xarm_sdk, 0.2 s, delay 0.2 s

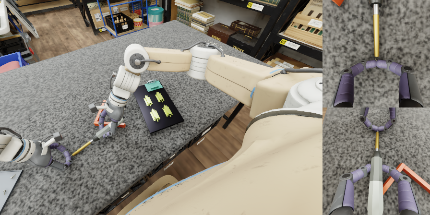R 420 -19 47, 3 59 -81, 100 -1 3, 20, tips 0 -18 145, 0 18 146. L 425 127 -1, 1 -30 -95, -100 0 -1, 0, tips 0 7 130, 0 -6 130. Base. Head -37 52. Camera 91 -45 514, 49 -37 -79, -60 -80 0
right.set_servo_cartesian([419.9, -19.4, 46.7, 178.2, -35.9, 90.3])
right.set_gripper_position(133)
right.move_thumb(0.0, -17.9, 145.5)
right.move_index(0.0, 18.4, 145.7)
left.set_servo_cartesian([425.3, 127.3, -0.5, -179.4, -17.7, -90.0])
left.set_gripper_position(0)
left.move_thumb(0.0, 7.2, 129.7)
left.move_index(0.0, -5.9, 130.5)
base.move(0.0, 0.0, 0.0)
head.move(-37.0, 52.0)

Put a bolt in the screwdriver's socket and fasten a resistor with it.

right.set_servo_cartesian([419.2, -13.2, 45.1, 178.2, -35.9, 90.3])
right.set_gripper_position(34)
right.move_thumb(0.0, 14.5, 128.2)
right.move_index(0.0, -27.1, 114.2)
left.set_servo_cartesian([425.2, 127.3, -0.9, -179.4, -17.7, -90.1])
left.move_thumb(0.0, -0.6, 124.7)
left.move_index(0.0, 7.8, 121.3)
base.move(0.0, 0.3, 0.0)
